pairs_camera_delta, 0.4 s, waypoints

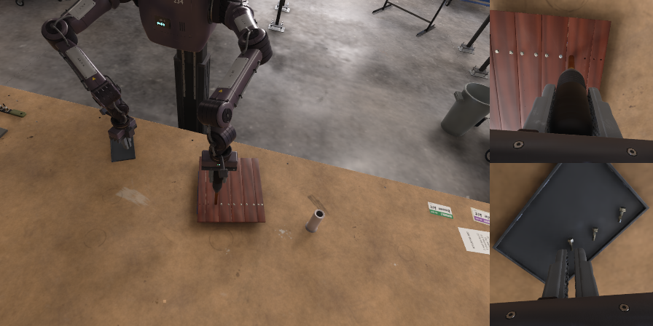R -501 -77 1290, -12 63 77, 43 -67 61, 6. L -91 53 1028, -12 63 77, -99 -3 -13, 33. Base. Camera 1038, 12 -63 -77

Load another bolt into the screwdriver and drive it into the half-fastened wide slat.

R: position x=-2 y=+9 z=+13 rotation rx=-0.2 ry=-0.8 rz=-0.7 grip=+2 | L: position x=+3 y=-22 z=-24 rotation rx=-0.1 ry=+0.0 rz=+0.0 grip=-33 | base forward=+0 left=+0 turn_left=+0.0
